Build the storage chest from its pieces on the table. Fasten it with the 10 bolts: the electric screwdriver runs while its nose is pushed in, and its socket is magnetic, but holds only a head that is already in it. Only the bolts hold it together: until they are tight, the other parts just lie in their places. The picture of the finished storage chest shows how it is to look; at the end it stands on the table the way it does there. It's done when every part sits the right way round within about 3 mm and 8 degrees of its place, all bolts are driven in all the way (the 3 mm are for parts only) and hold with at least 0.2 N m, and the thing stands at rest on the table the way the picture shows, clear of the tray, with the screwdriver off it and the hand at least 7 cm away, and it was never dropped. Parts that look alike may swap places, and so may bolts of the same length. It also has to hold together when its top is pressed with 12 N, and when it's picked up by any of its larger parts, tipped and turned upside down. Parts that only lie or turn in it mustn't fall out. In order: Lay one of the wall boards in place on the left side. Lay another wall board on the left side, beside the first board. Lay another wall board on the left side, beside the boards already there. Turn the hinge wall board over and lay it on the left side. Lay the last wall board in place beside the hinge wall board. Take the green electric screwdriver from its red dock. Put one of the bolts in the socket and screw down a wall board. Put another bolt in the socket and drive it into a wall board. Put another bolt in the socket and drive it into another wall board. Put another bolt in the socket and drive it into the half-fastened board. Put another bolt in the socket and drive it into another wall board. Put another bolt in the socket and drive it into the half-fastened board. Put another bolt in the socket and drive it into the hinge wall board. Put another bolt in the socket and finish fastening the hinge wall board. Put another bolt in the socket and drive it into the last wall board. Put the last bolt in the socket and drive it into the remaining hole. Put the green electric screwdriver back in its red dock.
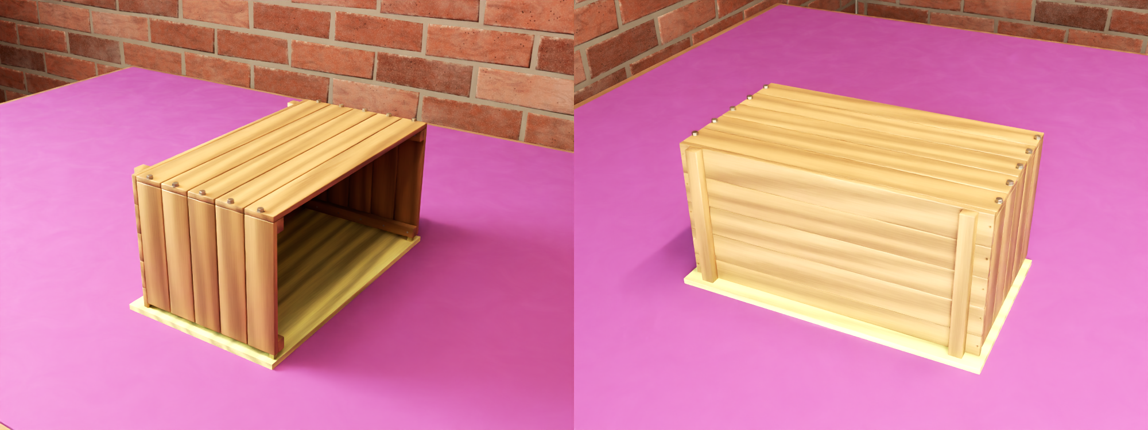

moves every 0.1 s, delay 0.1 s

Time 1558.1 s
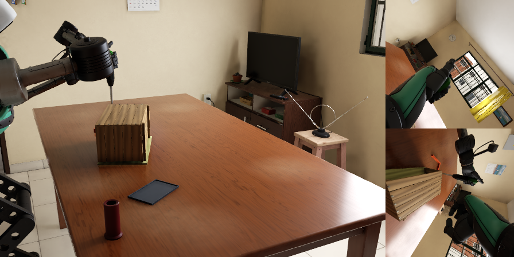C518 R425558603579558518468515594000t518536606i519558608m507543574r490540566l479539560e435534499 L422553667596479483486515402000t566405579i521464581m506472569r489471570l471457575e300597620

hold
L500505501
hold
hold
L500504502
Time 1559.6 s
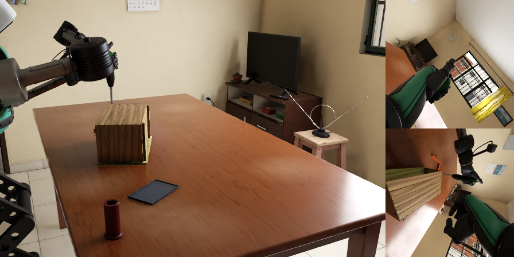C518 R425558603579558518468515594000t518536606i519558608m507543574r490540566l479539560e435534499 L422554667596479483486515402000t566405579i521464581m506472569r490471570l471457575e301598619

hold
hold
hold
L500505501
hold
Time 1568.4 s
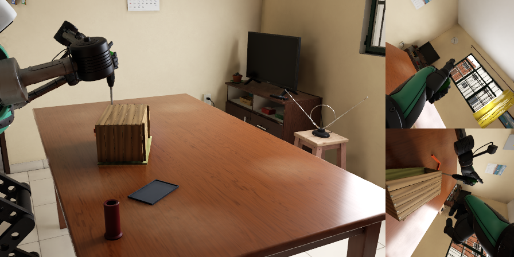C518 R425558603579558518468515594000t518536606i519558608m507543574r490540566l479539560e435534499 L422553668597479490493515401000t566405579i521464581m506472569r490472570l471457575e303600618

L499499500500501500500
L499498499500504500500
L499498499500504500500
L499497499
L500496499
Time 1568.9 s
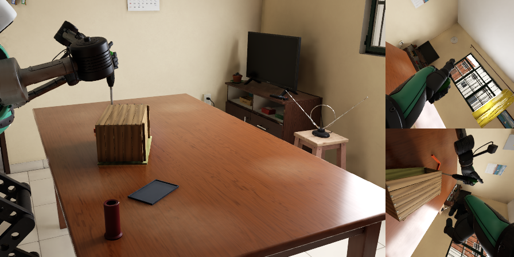C518 R425559603579558518468515593000t518536606i519558608m507543574r490540566l479539560e435534499 L422553668597479487490515402000t566405579i521464581m506472569r490472570l471457575e302599618

L500495499
R500499499 L500494499
L500495499
L500497499
hold
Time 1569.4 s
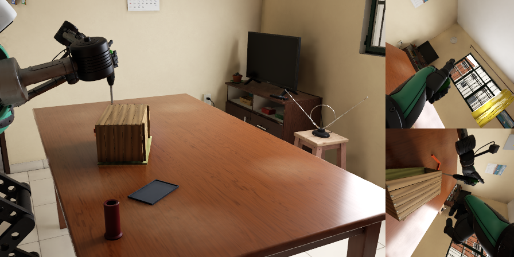C518 R425558603579558518468515593000t518536606i519558608m507543574r490540566l479539560e435533499 L422552668597479487490515402000t566405579i521464581m505472569r489472570l471457575e302598619

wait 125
R499495498 L500494499
R498488497 L500487499
R497477494 L503480491501502501500
R497467491 L510478478501504503500
R497458488e497479494 L517480466501507506500e498474520
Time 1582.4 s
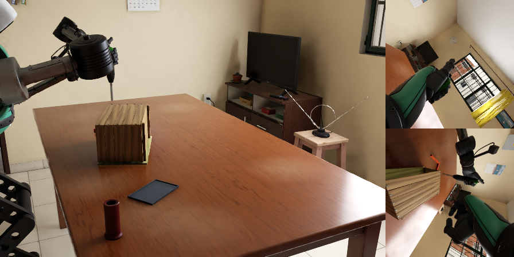C518 R425554602579558518468515594000t518536606i519558608m507543574r490540566l479539560e435532498 L423547667597479486489515402000t566405579i521464581m505472569r489472570l471457575e302596621

R497453487 L522485458501509507500e500471522
R496450487 L523490455501510507500
R496450488 L522493454501510507500e506474519
R496450487 L520495454501510507500
R494451486 L517498453501511506500e509480514
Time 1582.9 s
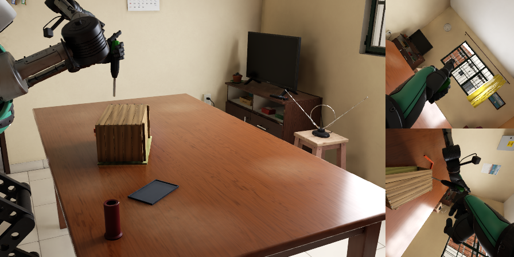C518 R423530596579558518468515593000t518536606i519558608m507543574r490540566l479539560e432521495 L433541646595488471473514405000t566405579i521464581m505472569r489472570l471457575e304584631

R493453486 L515500451500511505500e511485511
R493456487 L514501451500511504500
R494463489 L513501450500511504500e516494506
R496474493 L510501449499511503500e517498504
R498485496 L508501448499511503500
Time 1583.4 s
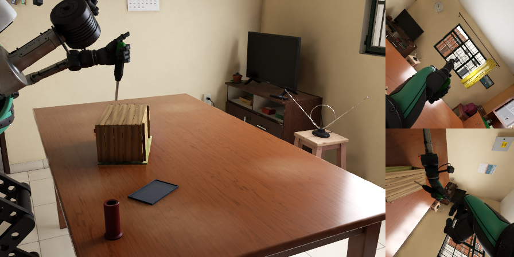C518 R420507590579558518468515593000t518536606i519558608m507543574r490540566l479539560e427511494 L441542620588495453454511412000t566405579i521464581m505472569r489472570l471457575e311580635

R499493498 L506502449499511503500
L505502449499511502500e520506499
L504501448499511502500
L505500447499511502500
L506500448499511502500e529509494
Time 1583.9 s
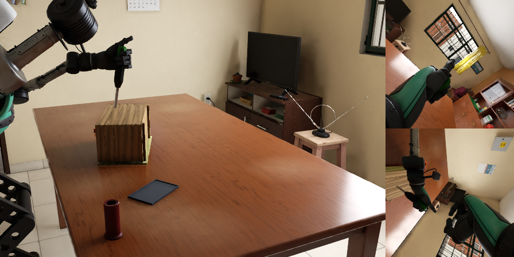C518 R420503589579558518468515593000t518536606i519558608m507543574r490540566l479539560e426509494 L445543593578495438438507422000t566405579i521464581m505472569r489472570l471457575e322584634

L507501449499511502500
L506500449499511502500e531508491
R500500500 L506500449499511502500
L507499450499511502500e533506488
L507499450498511502500e533504486
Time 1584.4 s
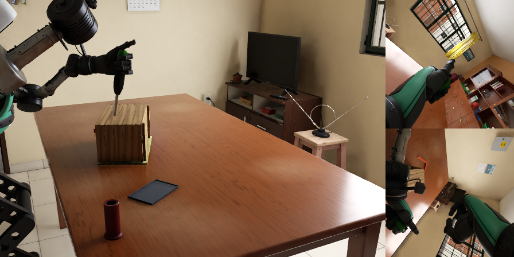C518 R420503589579558518468515594000t518536606i519558608m507543574r490540566l479539560e426509494 L448544565564495424424503435000t566405579i521464581m505472569r489472570l471457575e338590628

L507500450498511502500
L507501450499510502500e531504482
L506502449499511501500
L505502449499511501500e528503480
L502502450499511500500
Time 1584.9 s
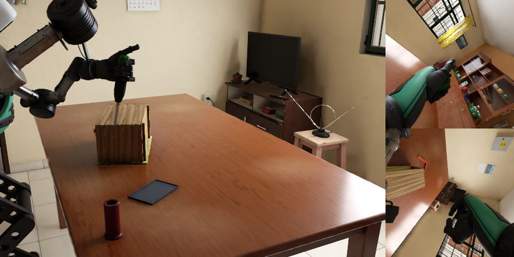C518 R420503589579558518468515594000t518536606i519558608m507543574r490540566l479539560e426509494 L451544539549493413413499451000t566405579i521464581m505472569r489472570l471457575e355593619

L500503449498511499500e523504478
L499506447498511499500
L499509447498512498500
L499508449498512497500
L498509450498512497500e515502476
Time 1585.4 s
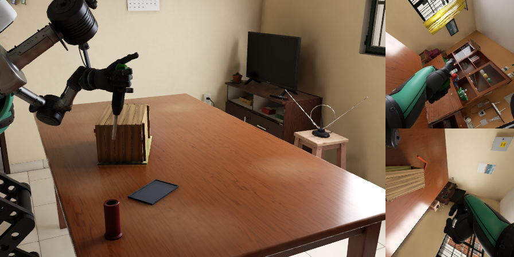C518 R420503589579558518468515594000t518536606i519558608m507543574r490540566l479539560e426509494 L451547511529488405404500470000t566405579i521464580m505472569r489472570l471457575e366596605

L495509450498512497500
L493511450498512496500
L492511451497512496500
L492511452497512495500
L493511453497512495500
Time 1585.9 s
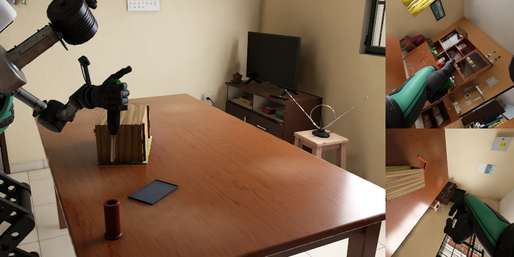C518 R420503589579558518468515594000t518536606i519558608m507543574r490540566l479539560e426509494 L447553484507482402401506492000t566405579i521464580m505472569r489472570l471457575e373598591

L494513455498511496500
L494515458498509496500
L496517469499507497500
L499518484
L501514496
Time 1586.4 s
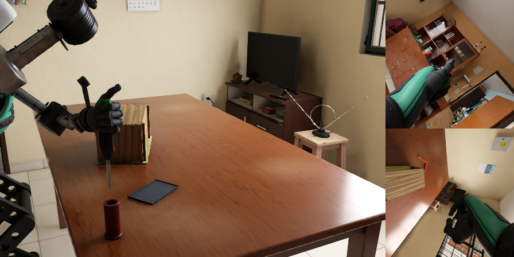C518 R420503588579558518468515594000t518536606i519558608m507543574r490540566l479539560e426509494 L443560462487478403401514510000t566405579i521464580m505472569r489472570l471457575e379596578

hold
L500501501
hold
L500499500501500499500
hold
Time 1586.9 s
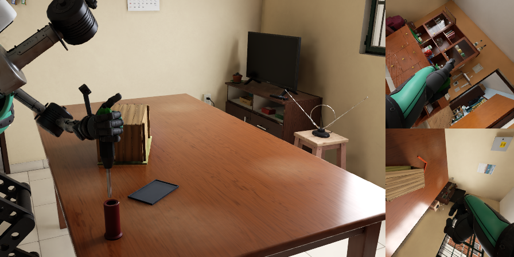C518 R420503589579558518468515593000t518536606i519558608m507543574r490540566l479539560e426509494 L444564461487478403402514510000t566405579i521464580m505472569r489472569l471457575e378597577

hold
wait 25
L499500500
L499505501
L498512502
L498520502
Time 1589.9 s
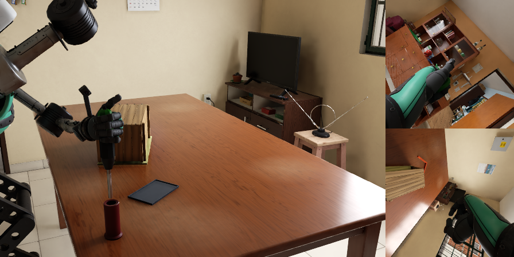C518 R420503589579558518468515594000t518536606i519558608m507543574r490540566l479539560e426509494 L444566462487478403402515510000t566405579i521464580m505472569r489472569l471457575e378597577

L499526501
L500532500
L501534500e490511494
L500531500
L500524500e496504498
